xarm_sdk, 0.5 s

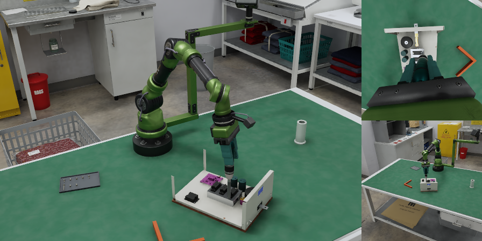R 512 54 203, 15 10 -98, 58 -82 0, 31. Camera 1417 -569 905, -79 40 -46, 47 88 -4
arm.set_servo_cartesian([512.5, 53.6, 203.0, 179.8, -10.6, 35.2])
arm.set_gripper_position(278)

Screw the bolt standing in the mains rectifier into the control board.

arm.set_servo_cartesian([511.9, 55.4, 205.0, 180.5, -10.7, 35.1])
arm.set_gripper_position(1)
